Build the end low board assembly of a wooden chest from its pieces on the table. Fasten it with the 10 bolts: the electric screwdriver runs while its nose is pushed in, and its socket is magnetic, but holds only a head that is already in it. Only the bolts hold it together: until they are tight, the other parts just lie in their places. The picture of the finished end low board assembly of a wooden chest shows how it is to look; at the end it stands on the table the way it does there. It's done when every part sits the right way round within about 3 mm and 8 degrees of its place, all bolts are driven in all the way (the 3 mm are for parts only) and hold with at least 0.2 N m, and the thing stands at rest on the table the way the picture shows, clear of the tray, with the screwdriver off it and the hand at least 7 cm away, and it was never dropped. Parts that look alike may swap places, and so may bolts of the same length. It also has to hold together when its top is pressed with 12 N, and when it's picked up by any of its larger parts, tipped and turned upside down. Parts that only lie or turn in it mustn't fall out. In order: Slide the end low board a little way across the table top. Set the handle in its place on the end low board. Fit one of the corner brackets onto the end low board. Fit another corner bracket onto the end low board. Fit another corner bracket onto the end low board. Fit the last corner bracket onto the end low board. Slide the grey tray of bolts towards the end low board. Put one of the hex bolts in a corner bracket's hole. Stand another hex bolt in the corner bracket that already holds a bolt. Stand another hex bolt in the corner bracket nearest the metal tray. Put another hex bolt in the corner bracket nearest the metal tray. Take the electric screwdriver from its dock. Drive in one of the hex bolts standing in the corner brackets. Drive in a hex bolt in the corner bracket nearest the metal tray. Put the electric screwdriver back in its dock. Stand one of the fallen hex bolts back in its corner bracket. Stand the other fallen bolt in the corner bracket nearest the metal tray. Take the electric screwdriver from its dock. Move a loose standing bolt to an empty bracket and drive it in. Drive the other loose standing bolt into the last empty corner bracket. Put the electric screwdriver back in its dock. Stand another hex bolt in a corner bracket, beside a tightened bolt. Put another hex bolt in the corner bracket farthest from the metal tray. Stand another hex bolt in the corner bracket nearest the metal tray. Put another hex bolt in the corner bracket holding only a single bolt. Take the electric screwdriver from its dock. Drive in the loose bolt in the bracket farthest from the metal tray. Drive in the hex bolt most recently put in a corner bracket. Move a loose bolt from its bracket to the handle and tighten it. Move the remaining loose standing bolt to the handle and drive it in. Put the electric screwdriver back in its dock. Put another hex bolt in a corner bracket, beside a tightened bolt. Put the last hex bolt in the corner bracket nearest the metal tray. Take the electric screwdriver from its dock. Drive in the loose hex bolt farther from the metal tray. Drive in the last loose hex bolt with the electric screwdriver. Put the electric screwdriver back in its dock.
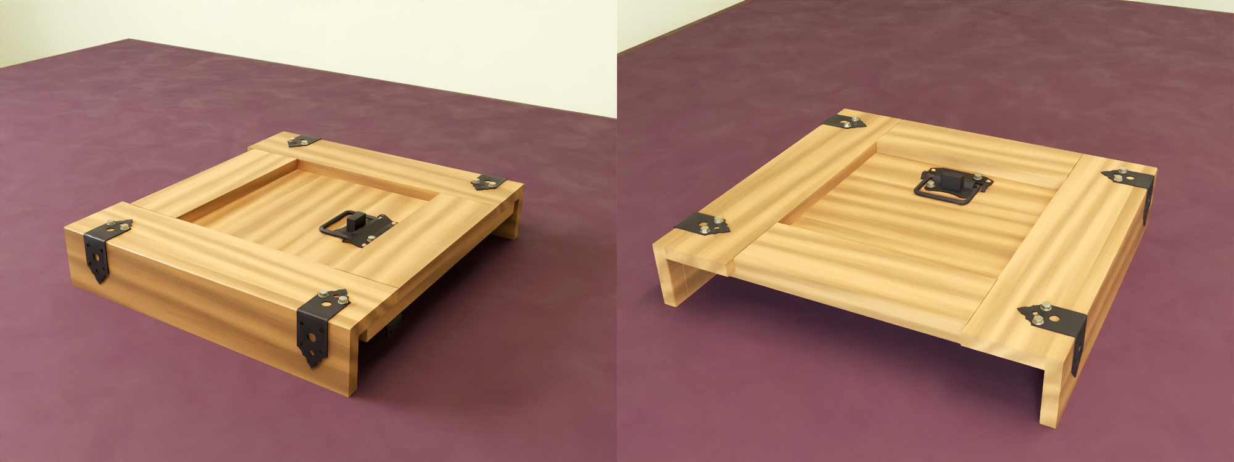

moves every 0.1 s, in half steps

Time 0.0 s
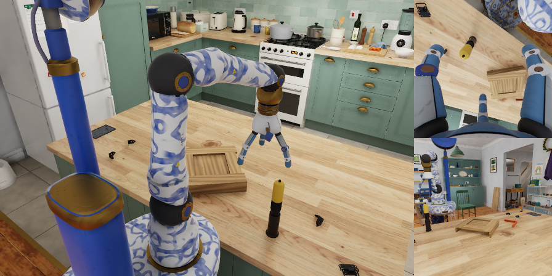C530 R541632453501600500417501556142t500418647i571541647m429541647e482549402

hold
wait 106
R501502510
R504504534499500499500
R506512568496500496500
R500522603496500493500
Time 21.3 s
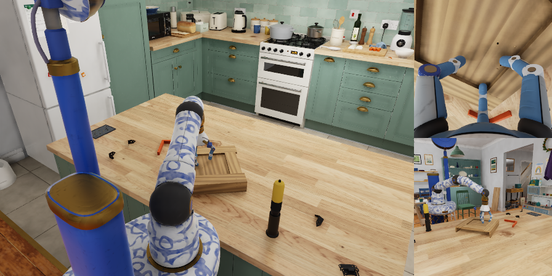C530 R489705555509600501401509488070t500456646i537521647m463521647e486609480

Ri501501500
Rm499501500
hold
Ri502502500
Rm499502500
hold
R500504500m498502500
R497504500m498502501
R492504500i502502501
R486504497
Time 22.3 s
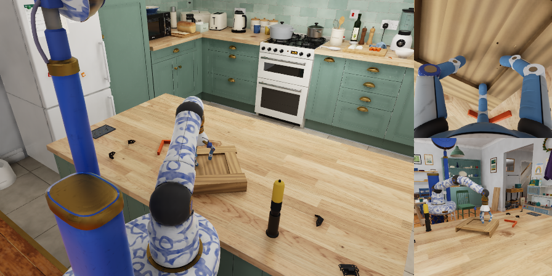C530 R489705555508600501401509488071t500456646i538521646m463521646e486609480

R483506494500498500500i502503501m497503501
R481506491
R474506489500496500500
R462504486500492500500i504506501
R451504480500490500500i505509501m501509501
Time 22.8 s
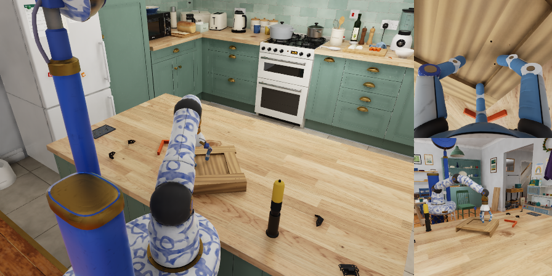C530 R485705554509600502401509485068t500456646i536515646m460514646e484605479

R444504475499490501500i506510501m501512501
R440506474497490500500i507512501m501514501
R442508472497488500500i507513501m501515501
R440506471499488501500i507514501m500516501
R440506471499488501500i506515501m499517501
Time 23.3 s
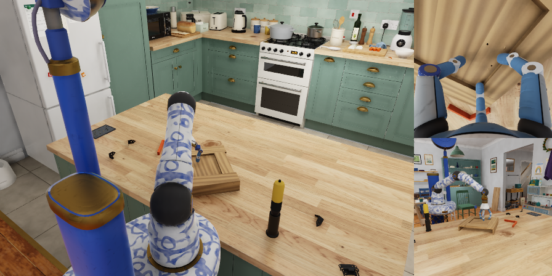C530 R473705548508600503403509476069t500456646i539516646m462516646e479598477

R445506470497490500500i505515501m498515501
R452506471497490500500i503514501m498513500
R453508470499490499500
R452508471499490499500
R454506471497490500500
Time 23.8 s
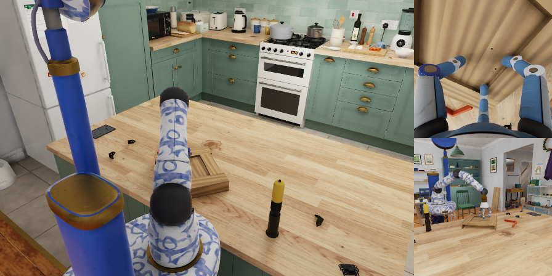C530 R462705541508600504405509469075t500456646i538525647m461526647e474594474

R467506479499492501500i504508500m500506500
R481506485m501505500
Ri504506500m501504500
Ri505505500m502503500
hold
Ri505505501m503502501
Ri505505501
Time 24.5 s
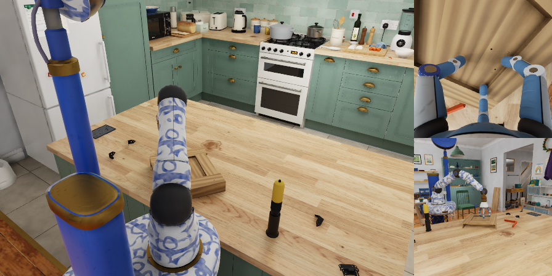C530 R458705538507600504407508465073t500456646i538524647m461524647e473592473

Ri505505501m503502500
Ri505505501m503502500
R496506496i505505501
Ri505505501
Ri505505501m502502500
Ri505504500
hold
hold
Rm501502499
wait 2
Rm500502500
hold
R496504496
R493504493m499502500
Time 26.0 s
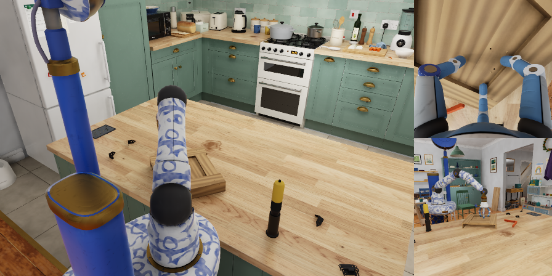C530 R457705538507600503407508465071t500456646i538522646m463522646e473592473

R489504491501498499500m499502501
R488504490i506505501
R488504490499498499500i506507501
Rm500506500
R492504494500498500500i506510501
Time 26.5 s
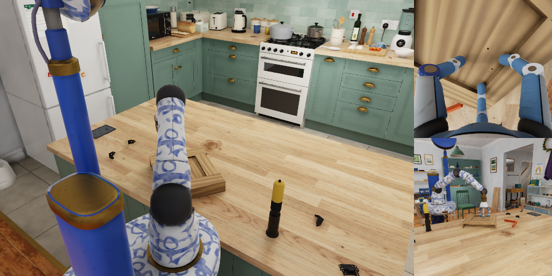C530 R456705537508600504407509464070t500456646i538518646m461518646e472592473

Rm500508500
Ri505511501m500509501
Ri505512501m500510501
Rm500510501
R497504497i504513500m501511500
R501502499
R506498500m500510500
R507492502i503510500
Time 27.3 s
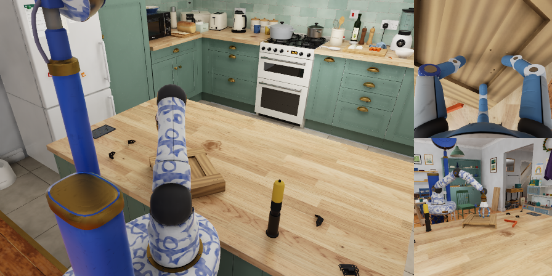C530 R457705537508600504407509463074t500456646i540525647m462524647e473591473

R506478500i503507500
R504466502t500499500m499505500
R508456503499500501500i500499500m498499500
R515450505498500504500t500496500i501495500m496496500
R527442508497500508500i500494500m496495500e520480487
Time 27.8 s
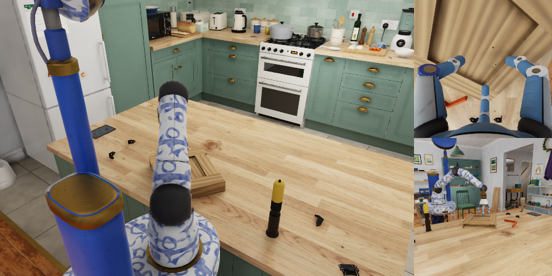C530 R460695538507600503407507463081t500455646i542529647m461528647e475587470

R532436511495500510500t500495500i501496500m496497500
R529442511497500508500
R524456508497500506500
R513476505498500504500
hold
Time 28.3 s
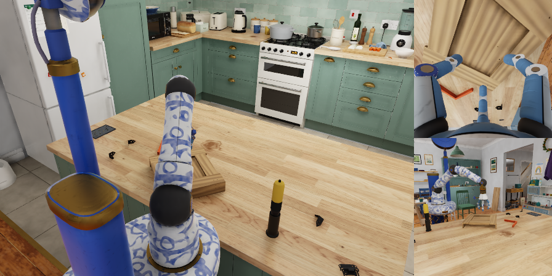C530 R466682540500600501407500463084t500450646i543525647m457525647e481584468

hold
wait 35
Rt500499500i501500500m499501500
Rt500493502i507503501m493504501
Rt500484503i516509502m484509502
Rt500474501i523513500m477513500
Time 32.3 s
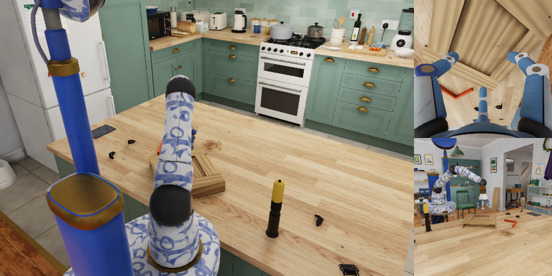C530 R466682540500600501407500463098t500443648i550528648m451529648e481584468

Rt500477499i521513499m478512499
Ri514508498m486508498
Rt500492498
hold
Rt500498499
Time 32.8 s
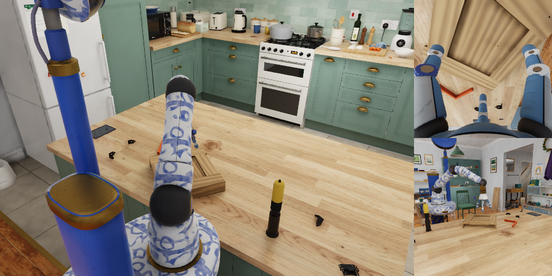C530 R466682540500600501407500463142t500418647i571541647m429541647e481584468

hold
hold
hold
R501492499t500503500i498499500m502499500
R501470499t500507502i491495503m508495503
R500444497t500515504i480489505m519489505
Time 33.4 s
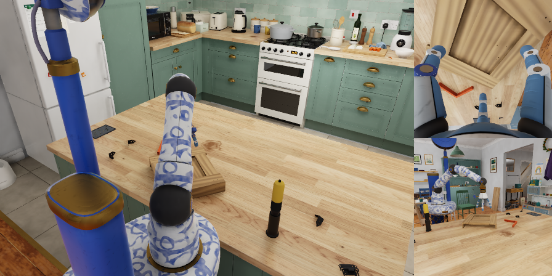C530 R466678540500600501407500463138t500422648i567538648m433538648e481583467

R497418497t500527505i465480505m535480505
R497402497t500527503i465480502m535480502
R502396496t500527500i465480496m535480496
R510402490497502500500t500517497i478487494m522488494
R528420471497508500500t500484495i523513495m477513495
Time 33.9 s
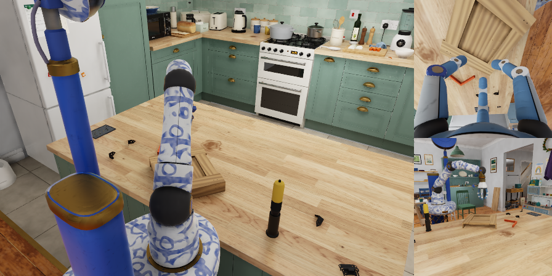C530 R467653538500600501407500464045t500459650i521512648m478513648e481576461

R547442451500516500500t500482496i529517497m471517497
R565466435500520500500t500478497i532519498m468518498
R575488428497522500500t500502499i507504498m494504498
R578500428497522500500t500501499i503502499m497502499
R579502427497524500500t500499500i502501500m498501500
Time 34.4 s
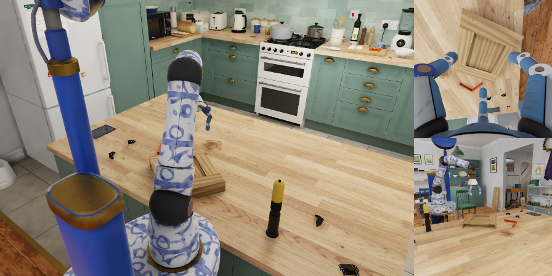C530 R485647521500600501402500483101t500441647i551530647m449529647e486563445

R575500425497524500500t500493500i506503500m494503500
R572500428499522499500t500498500i502501500m498501500
R575500428499522499500t500498500i502501500m498501500
R576500429499522501500t500501500i500500499m500500499
R578500428499524501500m499500500
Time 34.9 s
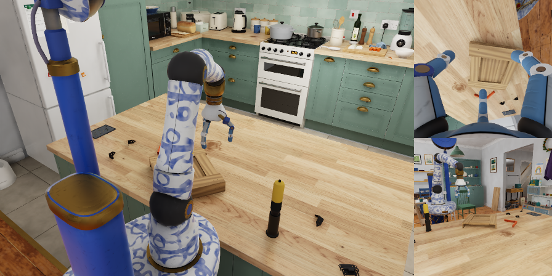C530 R503647504500600501400500502110t500437647i555532647m445532647e489556429

R576500426497524500500t500502500m501500500
R576498426499522499500i499499500m501499500
R576498429499522499500t500501500m501500500
R576498429499524499500t500506500i491495501m508495501
R578500428497524500500t500513500i482490500m517490500
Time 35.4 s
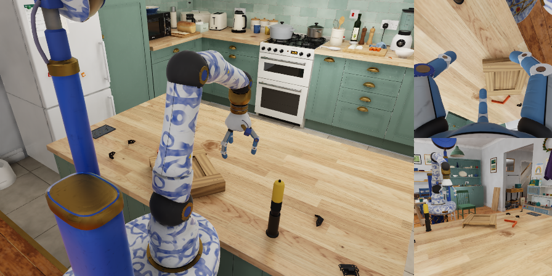C530 R525647484500600501403500526101t500441647i550529647m449529647e490553419

R578500428497522500500t500522499i471484497m528484497
R578502428499522499500t500521498i474485496m526485496
R576500429499522499500t500491500i512507500m489507500
R576500429499522499500t500487501i518510502m483510502
R576498429499524499500t500484501i521512502m479512502
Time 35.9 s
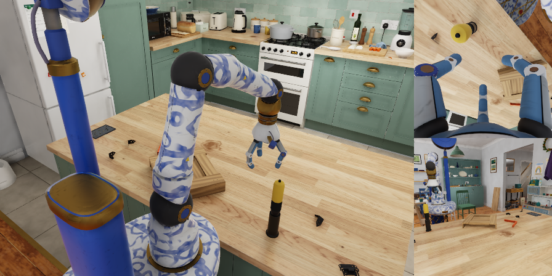C530 R546648465500600501411500545087t500446647i543525647m457525647e493552415

R573498432499524499500t500503500i502501500m498501500
R572498431499522499500t500500499i502501500m498501500
R572500428499522499500
R574500426499522499500t500497500
R575500428499522499500t500499500m499500499
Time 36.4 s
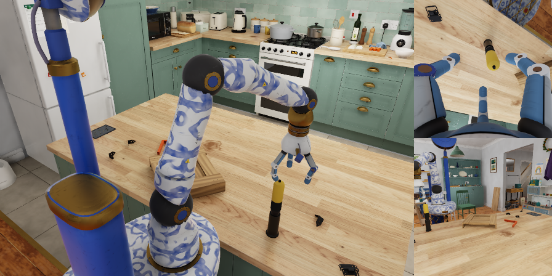C530 R566647447500600500422500563092t500445646i547527647m453527647e499553414

R576500426499524499500
R575498425500524500500t500501500
R576498426500524500500t500506500i493496500m507496500
R576500429499522499500t500512499i485491498m514492499e551520508
R575500431499522499500t500521497i474485494m525486495
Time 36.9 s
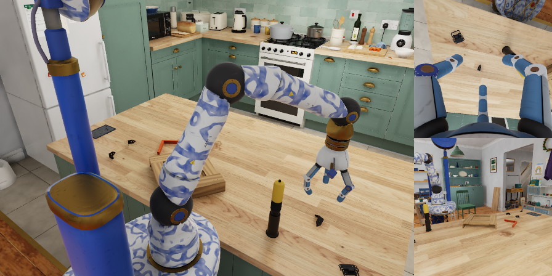C530 R587647428499600500438500578073t500454646i538522646m462522646e512558415

R576500429499522499500t500499500i502501500m498501500
R576504426500524497500
R572516431500524497500t500493502i511506503m490506503
R554544447499516499500t500496501i507504501m494504501
R538574465499510499500t500498500i503502500
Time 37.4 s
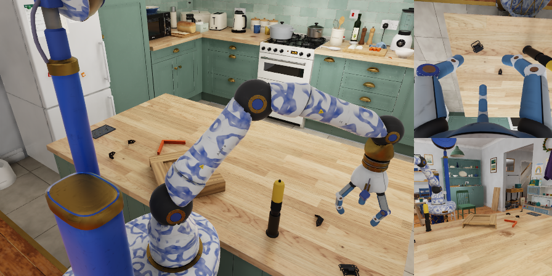C530 R605654411499600500453500588080t500452647i541524647m459524647e528567413

R519594485
R506602497
R499606501
R497604503e528530512
R497606503
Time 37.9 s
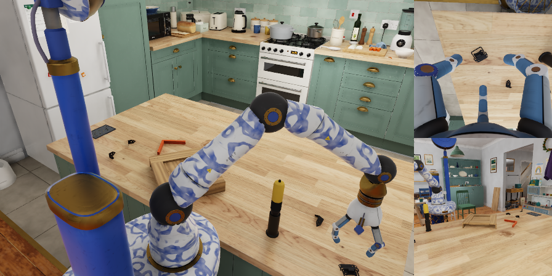C530 R607681410499600500454500589084t500450646i543525647m457525647e538576414

R499602501
R499588499
R500570500
R499552501
R499536501
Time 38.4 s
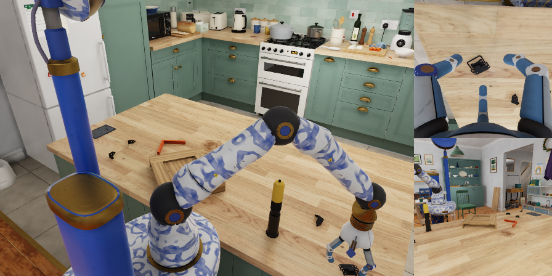C530 R607700410500600499454500589084t500450646i543525647m457525647e545585415

R499518501
hold
hold
hold
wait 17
R501500501t500503500i497498500m503498500
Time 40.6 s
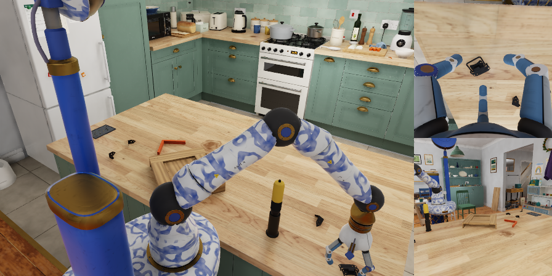C530 R607702410500600499454501589084t500450646i543525647m457525647e546586415

R508504509t500505500i496497500m504497500
R515508516t500508497i493496497m507496496
R518510519t500511492i490494491m509495491
R518510519t500506499i493496499m507496499
R518510516t500515496i481489494m518489494
